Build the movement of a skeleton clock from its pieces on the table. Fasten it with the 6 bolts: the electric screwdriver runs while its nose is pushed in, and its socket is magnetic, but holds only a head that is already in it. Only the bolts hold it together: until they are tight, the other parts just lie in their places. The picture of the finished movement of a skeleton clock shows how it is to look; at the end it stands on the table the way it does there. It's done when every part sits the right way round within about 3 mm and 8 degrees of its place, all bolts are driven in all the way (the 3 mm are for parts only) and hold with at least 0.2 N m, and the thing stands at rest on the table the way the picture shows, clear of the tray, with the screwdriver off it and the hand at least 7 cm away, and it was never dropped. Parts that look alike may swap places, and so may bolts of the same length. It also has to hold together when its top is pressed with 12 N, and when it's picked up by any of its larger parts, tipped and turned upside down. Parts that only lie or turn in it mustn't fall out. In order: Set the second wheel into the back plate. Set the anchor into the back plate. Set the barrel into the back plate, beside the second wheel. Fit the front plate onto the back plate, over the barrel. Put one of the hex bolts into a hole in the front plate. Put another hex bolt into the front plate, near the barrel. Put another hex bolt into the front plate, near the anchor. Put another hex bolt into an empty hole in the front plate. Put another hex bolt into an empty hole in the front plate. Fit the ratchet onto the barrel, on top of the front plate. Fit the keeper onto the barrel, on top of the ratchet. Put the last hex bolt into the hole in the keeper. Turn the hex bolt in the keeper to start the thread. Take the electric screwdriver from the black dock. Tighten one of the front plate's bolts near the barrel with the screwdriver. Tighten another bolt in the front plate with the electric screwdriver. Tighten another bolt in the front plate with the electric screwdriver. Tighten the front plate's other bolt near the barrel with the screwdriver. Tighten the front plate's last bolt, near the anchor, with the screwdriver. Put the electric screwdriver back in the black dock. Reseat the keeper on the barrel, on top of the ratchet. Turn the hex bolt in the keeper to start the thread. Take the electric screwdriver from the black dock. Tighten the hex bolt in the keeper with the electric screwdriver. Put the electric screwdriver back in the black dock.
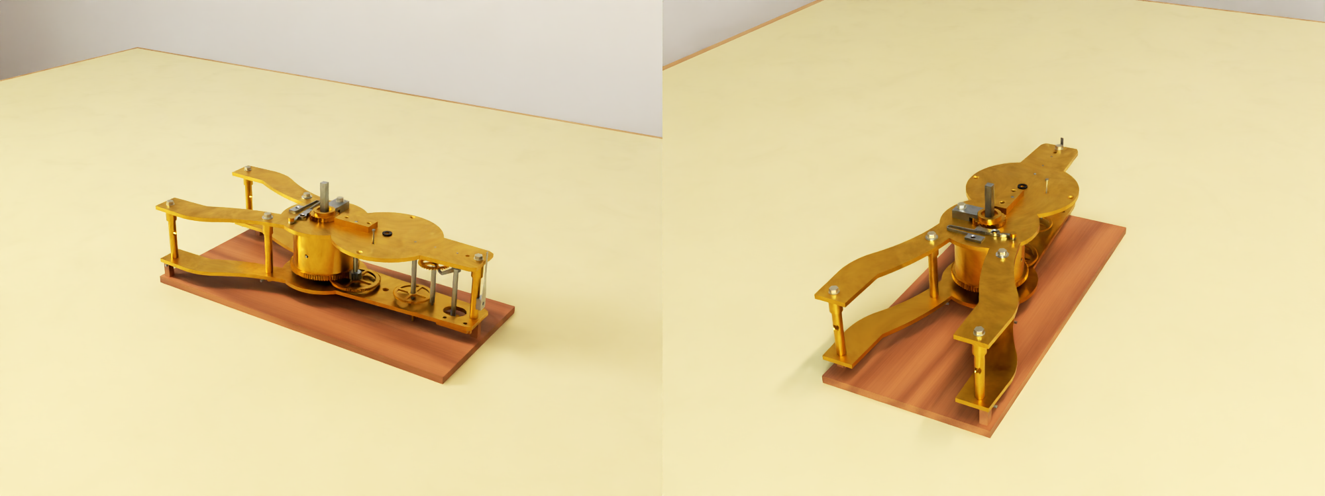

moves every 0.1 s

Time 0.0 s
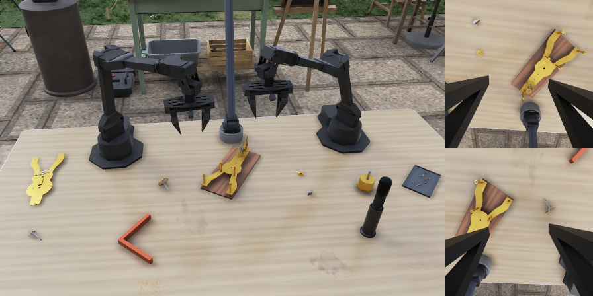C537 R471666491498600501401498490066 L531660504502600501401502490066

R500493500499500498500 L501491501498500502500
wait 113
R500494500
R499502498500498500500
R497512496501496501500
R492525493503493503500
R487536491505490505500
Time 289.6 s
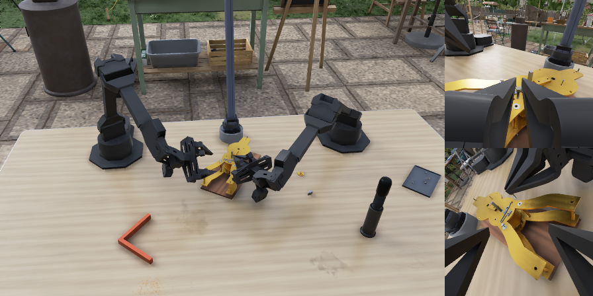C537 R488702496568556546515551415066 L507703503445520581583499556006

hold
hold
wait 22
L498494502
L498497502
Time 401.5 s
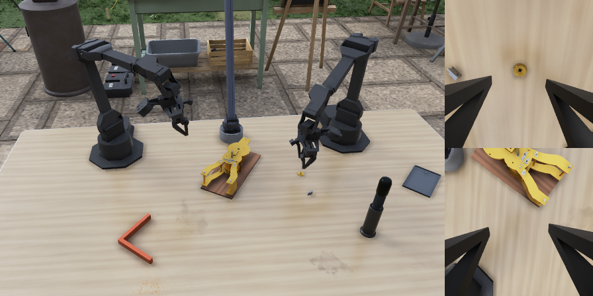C537 R464675505522597504514501401066 L570715511500600500498500600060

L498493499
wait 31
L497493499
L498497499499503501500
L499500500499507500492
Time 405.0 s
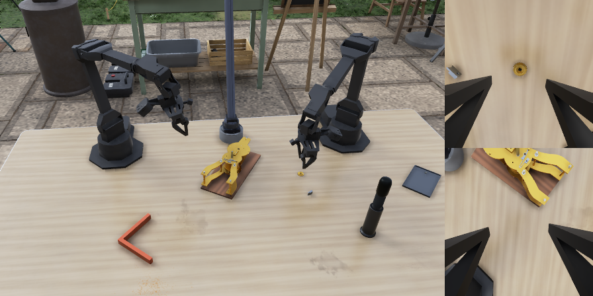C537 R464675505522597504514501401066 L570715511500600500499500600060

L498504500500513500500
L498507500500517500484
L498510501500519500500
L498511501500519500493
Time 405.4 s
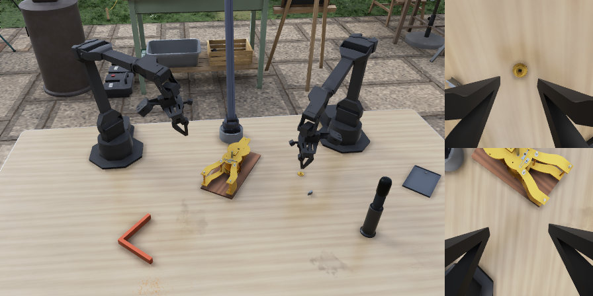C537 R464675505522597504514501401066 L570717511501600500516500599037

L498515501499515501500
L498517501499511501500
L498517501
L498515501
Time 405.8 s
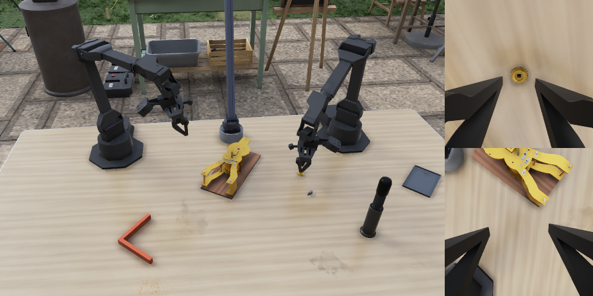C537 R464675505522597504514501401066 L571722511500600500527500596036

hold
L497504500
hold
hold
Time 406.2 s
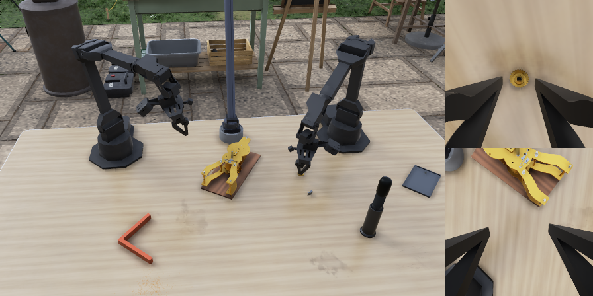C537 R464675505522597504514501401066 L570725511500600500527500596036

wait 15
L497501500
L497504501
L497507501
L497507501
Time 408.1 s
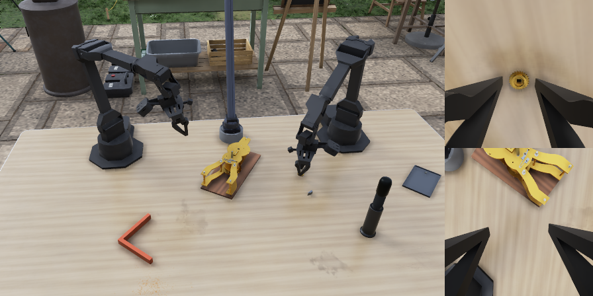C537 R464675505522597504514501401066 L570726511500600500527500596036

L497506501
L497504500
L498503500
L498502500
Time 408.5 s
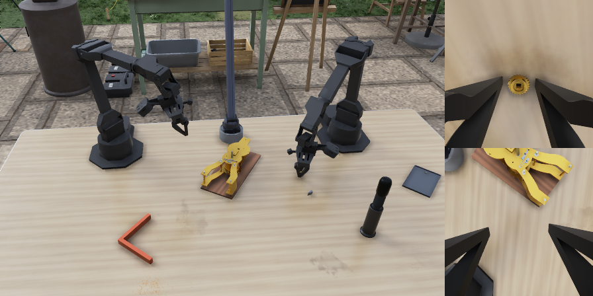C537 R464675505522597504514501401066 L570728511500600500528500596036

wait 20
L497498499
L497494498498500502500
L497493497
L496493497498500502464
hold
hold
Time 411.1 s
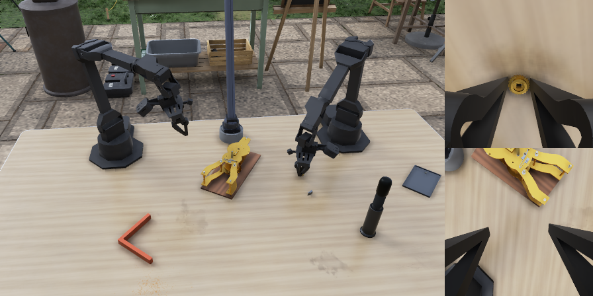C537 R463675505522597504514501401066 L570728511500600500528500596024

hold
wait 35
R501496501501502498500 L496489496
R503501502504505498500 L495484495497500503500
R504506505508509499500 L493477495497501503500
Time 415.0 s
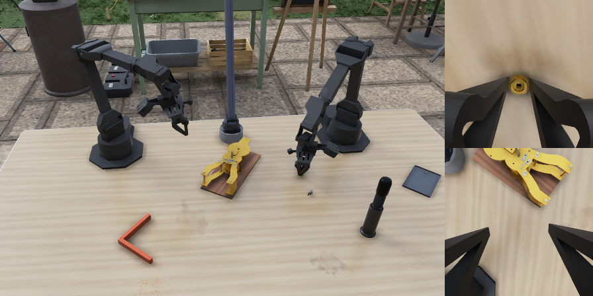C537 R464675506523597505513502401066 L570728512501600500528500596023

R506511507512513499500 L492470494
R507514510516518499500 L488462494497504503500
R509515512519521499500 L484455493497508504500
R510516513522524499500 L474450492496516504500
